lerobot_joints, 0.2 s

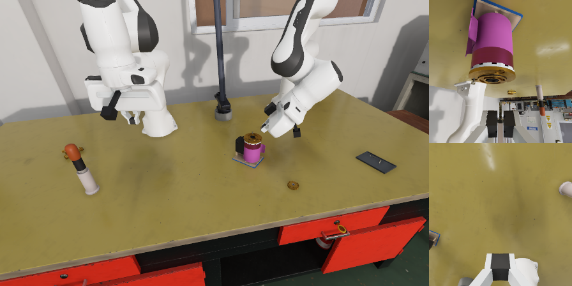R joints -129 24 130 141 -22 57 -148, 501 -367 292, 0 0 -100, -28 -96 0, 0. L joints -23 10 50 140 53 44 -129, 437 65 170, -27 -60 -75, 91 -41 0, 6. Camera 1067 -222 563, -82 12 -56, 18 98 -4
{"right_j1.pos": -129.3, "right_j2.pos": 24.0, "right_j3.pos": 130.3, "right_j4.pos": 141.2, "right_j5.pos": -21.8, "right_j6.pos": 56.6, "right_j7.pos": -148.1, "right_grip.pos": 0, "left_j1.pos": -22.6, "left_j2.pos": 10.4, "left_j3.pos": 50.5, "left_j4.pos": 140.1, "left_j5.pos": 52.5, "left_j6.pos": 44.5, "left_j7.pos": -129.4, "left_grip.pos": 8}

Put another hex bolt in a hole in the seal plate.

{"right_j1.pos": -129.3, "right_j2.pos": 24.0, "right_j3.pos": 130.3, "right_j4.pos": 141.2, "right_j5.pos": -21.7, "right_j6.pos": 56.6, "right_j7.pos": -148.2, "right_grip.pos": 1, "left_j1.pos": -21.9, "left_j2.pos": 14.6, "left_j3.pos": 49.6, "left_j4.pos": 139.4, "left_j5.pos": 51.1, "left_j6.pos": 42.9, "left_j7.pos": -131.1, "left_grip.pos": 4}
